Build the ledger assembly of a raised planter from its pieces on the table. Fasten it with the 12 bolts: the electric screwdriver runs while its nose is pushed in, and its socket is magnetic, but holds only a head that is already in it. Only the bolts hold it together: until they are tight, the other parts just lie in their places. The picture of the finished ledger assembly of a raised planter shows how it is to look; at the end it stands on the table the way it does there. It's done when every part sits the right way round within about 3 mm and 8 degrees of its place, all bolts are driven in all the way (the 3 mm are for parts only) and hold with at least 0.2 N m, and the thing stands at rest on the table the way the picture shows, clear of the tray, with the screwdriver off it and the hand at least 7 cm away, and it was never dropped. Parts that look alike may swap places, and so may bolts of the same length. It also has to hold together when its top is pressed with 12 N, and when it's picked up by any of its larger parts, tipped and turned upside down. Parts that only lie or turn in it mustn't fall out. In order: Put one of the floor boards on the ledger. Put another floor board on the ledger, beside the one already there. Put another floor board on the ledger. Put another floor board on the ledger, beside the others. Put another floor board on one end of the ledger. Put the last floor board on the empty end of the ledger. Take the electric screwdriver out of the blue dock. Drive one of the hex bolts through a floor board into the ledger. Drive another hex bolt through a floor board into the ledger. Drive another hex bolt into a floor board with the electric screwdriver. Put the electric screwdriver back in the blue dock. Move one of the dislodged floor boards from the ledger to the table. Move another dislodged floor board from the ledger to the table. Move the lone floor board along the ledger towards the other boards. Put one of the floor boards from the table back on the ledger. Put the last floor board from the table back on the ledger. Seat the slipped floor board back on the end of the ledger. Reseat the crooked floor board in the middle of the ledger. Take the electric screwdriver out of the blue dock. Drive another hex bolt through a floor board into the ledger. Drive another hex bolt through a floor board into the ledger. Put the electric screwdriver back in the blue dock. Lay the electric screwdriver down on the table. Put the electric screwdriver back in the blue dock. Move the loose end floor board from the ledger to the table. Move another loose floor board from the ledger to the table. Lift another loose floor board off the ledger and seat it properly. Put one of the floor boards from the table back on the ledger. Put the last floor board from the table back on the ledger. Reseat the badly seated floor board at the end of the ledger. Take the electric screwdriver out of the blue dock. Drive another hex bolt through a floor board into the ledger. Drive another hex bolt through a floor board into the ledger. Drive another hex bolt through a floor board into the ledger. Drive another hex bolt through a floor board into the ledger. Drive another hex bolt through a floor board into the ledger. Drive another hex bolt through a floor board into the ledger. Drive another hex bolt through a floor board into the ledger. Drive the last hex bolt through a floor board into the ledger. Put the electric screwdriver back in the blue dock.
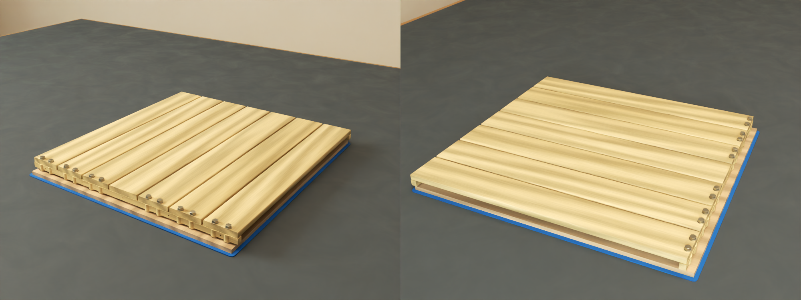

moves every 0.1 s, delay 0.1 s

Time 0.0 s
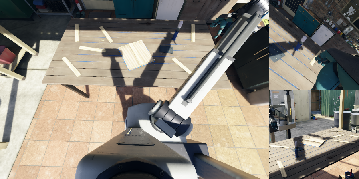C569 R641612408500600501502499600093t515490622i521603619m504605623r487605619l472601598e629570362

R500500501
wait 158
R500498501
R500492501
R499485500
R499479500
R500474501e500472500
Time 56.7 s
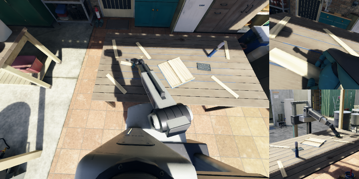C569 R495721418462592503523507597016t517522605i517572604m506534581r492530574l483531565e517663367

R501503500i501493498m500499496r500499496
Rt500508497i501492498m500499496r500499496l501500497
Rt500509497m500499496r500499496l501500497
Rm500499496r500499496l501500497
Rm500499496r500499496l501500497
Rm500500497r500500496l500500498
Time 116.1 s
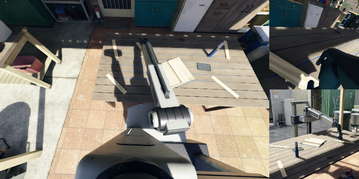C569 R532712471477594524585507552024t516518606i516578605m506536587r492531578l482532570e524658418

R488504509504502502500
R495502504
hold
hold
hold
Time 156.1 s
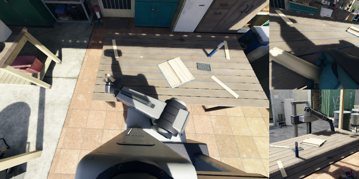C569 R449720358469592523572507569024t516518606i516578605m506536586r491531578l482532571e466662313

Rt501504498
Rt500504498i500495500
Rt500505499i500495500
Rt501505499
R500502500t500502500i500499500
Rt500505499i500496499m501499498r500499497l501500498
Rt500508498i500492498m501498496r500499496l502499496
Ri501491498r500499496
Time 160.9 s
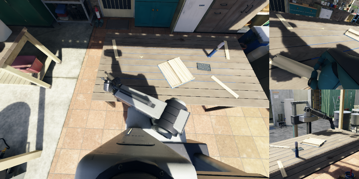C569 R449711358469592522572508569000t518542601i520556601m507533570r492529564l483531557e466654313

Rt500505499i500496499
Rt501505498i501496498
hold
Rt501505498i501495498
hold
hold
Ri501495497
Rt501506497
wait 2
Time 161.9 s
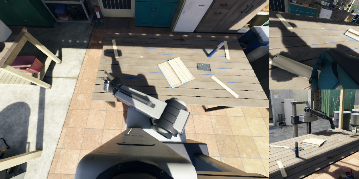C569 R449711358469592522572508569000t518545602i520555602m507533570r492529564l483531557e466654313

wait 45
R501500501500499500500t500504498
R503502502t500496503i499503500m500500505r499500503l500500505
R504503502500498500500t498482505i498516502m500501511r499501506
R504503503500498501500t497475504i497523502m500503512r499502511l499501509
R504503503500498501500t499479503i497520502m500503509
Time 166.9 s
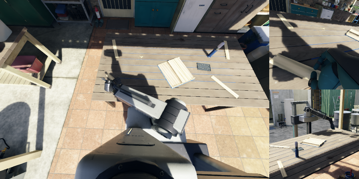C569 R450712358468592522570508571006t516530607i519568604m507534579r491530571l483531562e468655313

R504503503500498500500t499487501m499503507r500502507
R504504503500498500500t500495499l500501506
R504504502500498500500t500498499
R504503502500498500500
hold
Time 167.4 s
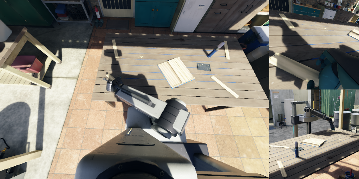C569 R452714359467592520567508573025t516518606i517579605m506536586r491532578l482532570e470656314

hold
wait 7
R501503501
R501507502
R501509502
R501510502
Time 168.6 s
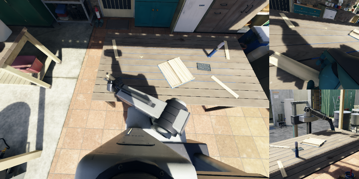C569 R452716360467592520567508573025t516518606i517579605m506536586r491532578l482532570e470658314

R501510501
R500508501
R500505501
R501504501
R501503501
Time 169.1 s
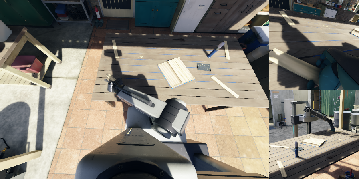C569 R452720360467592521567507573025t516518606i517579605m506536586r491532578l482532570e470661314

R501503501i499500501
hold
hold
hold
Ri498502502
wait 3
Rt501503499i500498501
Rt501504498i500496501
Rt501504498
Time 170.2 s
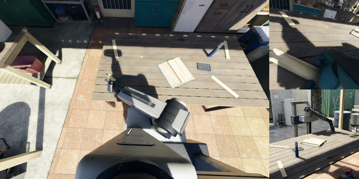C569 R452721360468592521567507574022t517520606i517577605m506536586r491532578l482532570e470662315

Rt500499500i500496501
R500503500t500498501i500496501
Ri500496501
Ri500496500
Ri500496501
Ri500496501
Ri500496501
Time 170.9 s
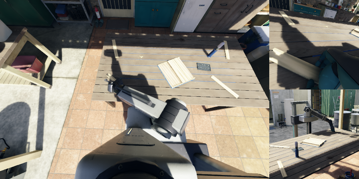C569 R452721360468592521567507574020t517519606i517572605m506536586r491532578l482532570e470662315

Ri500496501
Rt500502500i500499500
Rt500505499i500497499m500499498r500499497l500500499
Rm501498496r500499496l501499497
Ri500496499l501499496
Rt500504499m500498496r500499496l501499496
Rm500499496r500499496
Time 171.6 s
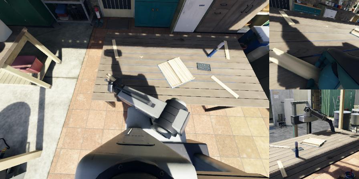C569 R452721360468592521567507574017t517521606i518570604m507535583r492531575l483531567e470662315

Rr500499496
R501503500r500499496
R501503500500500500500m500500499
Rl501500500
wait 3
R501501501
R500498501
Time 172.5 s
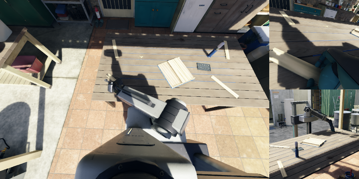C569 R452721360468592521567507574016t517521606i518570604m507534579r492529571l483531563e470662314

R500494501
R501491501
R502489501t500505498i501495499m500500499
R501487500t500506498i501494499m500500498r500500497l500500499
R500486500i501493498m500499497
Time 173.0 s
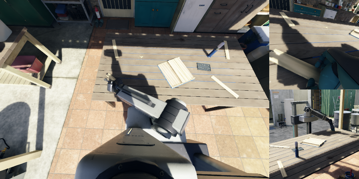C569 R452717360468592521567507574014t517522605i517570605m507534578r492529571l483531563e470658314

R500485501t500507497i501491497m500499497r500500496l501500498
R501488502t500508497i501490496m500499497r500500496l501500498
R501494502i502489496m500500497r500500496l501500498
Rt500509496i502489495m500500496r500500496l501500498
Rr500500496l501500498
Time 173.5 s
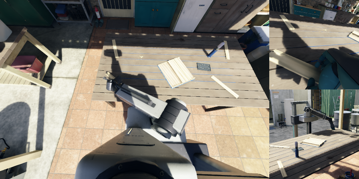C569 R452711360468592521567507574014t517522605i517570606m507533574r492529567l483530560e471654314

R501500500m500500497
Rt500509497
Rr499500498l500501499
hold
hold
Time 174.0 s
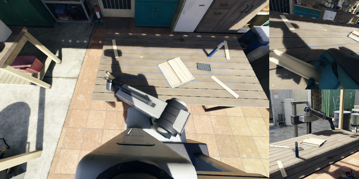C569 R452711360468592521567507574014t517522606i517570606m507533570r492529564l483531556e471654314

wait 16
Ri502488494
hold
hold
hold
Rt500509497
hold
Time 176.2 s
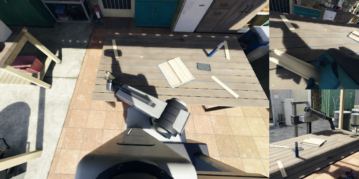C569 R452711360468592521567507574014t517522606i517569605m507533570r492529564l483531556e471654314

hold
hold
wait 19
Rt499509497
hold
hold
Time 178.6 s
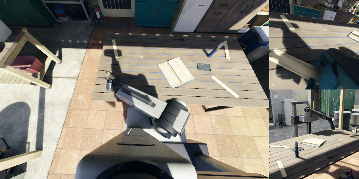C569 R452711360468592521567507574014t517522606i517569605m507533570r492529564l483531556e471654314

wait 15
Rt500509497
hold
hold
hold
Rt501510496
hold
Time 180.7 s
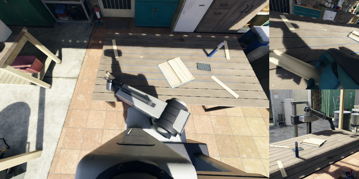C569 R452711360468592521567507574014t516522607i517569605m507533570r492529564l483531556e471654314

hold
hold
hold
hold
hold
B507505500
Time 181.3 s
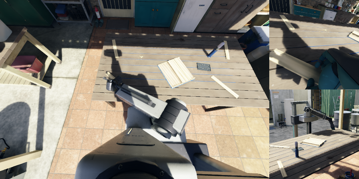C569 R452711360468592521567507574014t517522606i517569605m507533570r492529564l483531556e471654314

Rt499510496 B519513500
B531521500
B538526499
B537526499
B531522500
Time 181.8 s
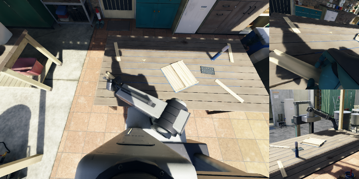C568 R447713366467592520567507574014t517522606i517569605m507533570r492529564l483531556e468655318

B519514500
hold
hold
hold
hold
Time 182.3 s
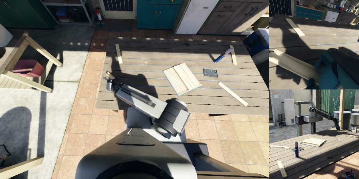C569 R449710355467592521567507574014t517522606i517569605m507533570r492529564l483531556e468652310

hold
hold
hold
hold
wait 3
R503496506500498500500
